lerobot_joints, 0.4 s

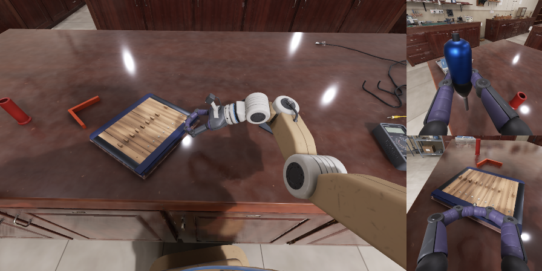R joints 44 -4 10 55 -83 -34 96, 521 -4 99, 24 88 -41, 96 -27 0, 0, tips 0 -6 130, 0 4 130. L joints 33 42 22 84 -5 -54 116, 528 756 307, 69 68 -23, 71 -70 5, 10, tips 0 -11 149, 0 -37 157. Torso joints 433. Base. Head -8 50. Camera 106 -6 538, 63 -9 -77, -14 -99 0
{"right_j1.pos": 44.5, "right_j2.pos": -3.9, "right_j3.pos": 10.1, "right_j4.pos": 55.4, "right_j5.pos": -82.8, "right_j6.pos": -34.4, "right_j7.pos": 95.9, "right_grip.pos": 0, "right_thumb_x.pos": 0.0, "right_thumb_y.pos": -5.6, "right_thumb_z.pos": 129.5, "right_index_x.pos": 0.0, "right_index_y.pos": 4.1, "right_index_z.pos": 129.7, "left_j1.pos": 33.4, "left_j2.pos": 41.9, "left_j3.pos": 22.3, "left_j4.pos": 83.9, "left_j5.pos": -4.8, "left_j6.pos": -54.0, "left_j7.pos": 116.4, "left_grip.pos": 8, "left_thumb_x.pos": 0.0, "left_thumb_y.pos": -11.0, "left_thumb_z.pos": 149.0, "left_index_x.pos": 0.0, "left_index_y.pos": -37.3, "left_index_z.pos": 156.9, "t1.pos": 433.4, "forward.pos": 0.0, "left.pos": 0.0, "turn_left.pos": 0.0, "pan.pos": -8.1, "tilt.pos": 50.1}

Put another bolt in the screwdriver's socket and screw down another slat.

{"right_j1.pos": 44.5, "right_j2.pos": -4.0, "right_j3.pos": 10.0, "right_j4.pos": 55.4, "right_j5.pos": -82.6, "right_j6.pos": -34.5, "right_j7.pos": 95.9, "right_grip.pos": 0, "right_thumb_x.pos": 0.0, "right_thumb_y.pos": -4.2, "right_thumb_z.pos": 129.2, "right_index_x.pos": 0.0, "right_index_y.pos": 1.4, "right_index_z.pos": 127.5, "left_j1.pos": 33.4, "left_j2.pos": 41.9, "left_j3.pos": 22.6, "left_j4.pos": 83.7, "left_j5.pos": -5.2, "left_j6.pos": -53.8, "left_j7.pos": 116.4, "left_grip.pos": 0, "left_thumb_x.pos": 5.0, "left_thumb_y.pos": -57.9, "left_thumb_z.pos": 108.4, "left_index_x.pos": -5.0, "left_index_y.pos": 24.7, "left_index_z.pos": 140.9, "t1.pos": 433.5, "forward.pos": 2.2, "left.pos": 15.7, "turn_left.pos": -3.5, "pan.pos": -8.0, "tilt.pos": 50.1}
